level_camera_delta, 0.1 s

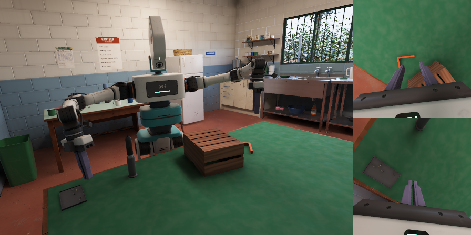R -385 424 721, 17 98 -9, 89 -19 -42, 6. L 439 287 1113, 0 100 0, -20 0 -98, 53. Base. Camera 555, -1 26 96, 100 5 0

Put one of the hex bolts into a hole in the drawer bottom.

R550478502501509491494 L500500500
